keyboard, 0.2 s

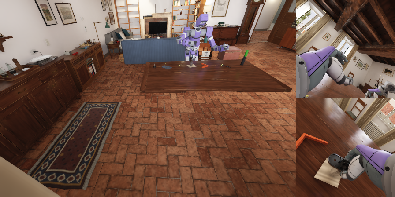R 659 680 1951, -5 99 12, 15 13 -98, 28, tips 15 26 124, 24 68 125, 6 71 125, -10 43 56. L 1135 553 2056, -96 1 -28, -24 50 83, 56, tips 15 -11 125, 23 -82 125, 6 -82 125, -10 -40 66. Base. Camera 1571, -3 59 81, 100 5 0

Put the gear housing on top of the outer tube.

R> x15
